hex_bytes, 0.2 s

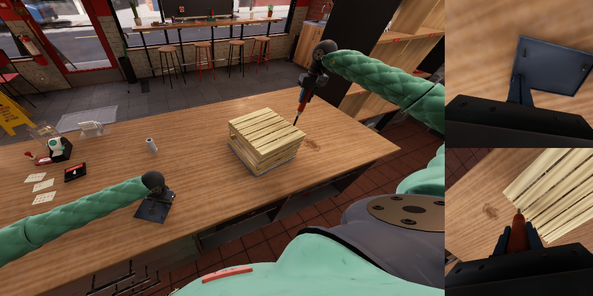R 410 408 722, -1 100 -1, -100 -1 -4, 30. L -269 746 331, 0 100 0, -98 0 21, 2. Base. Head -21 46. Camera 1521, 0 72 69, 100 0 0

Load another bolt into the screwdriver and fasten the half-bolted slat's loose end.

800800800800800800CE1800800800800800800FFF800800800800800
